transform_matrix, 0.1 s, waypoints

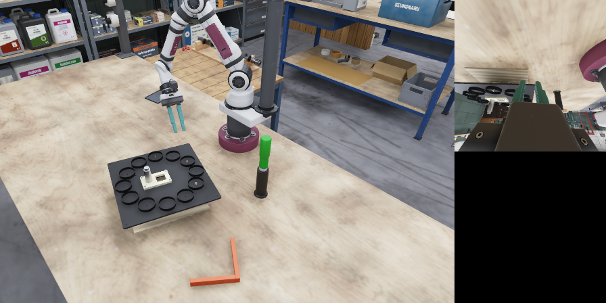R 227 -96 116, 20 59 -78, -93 36 4, 20. Camera 798 796 810, -54 -58 -61, -74 67 1
matrix: -0.307 -0.930 0.201 0.227 -0.719 0.365 0.591 -0.096 -0.623 0.036 -0.781 0.116; gripper: 0.020

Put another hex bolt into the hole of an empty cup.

matrix: -0.352 -0.922 0.159 0.194 -0.784 0.383 0.488 -0.163 -0.511 0.047 -0.858 0.105
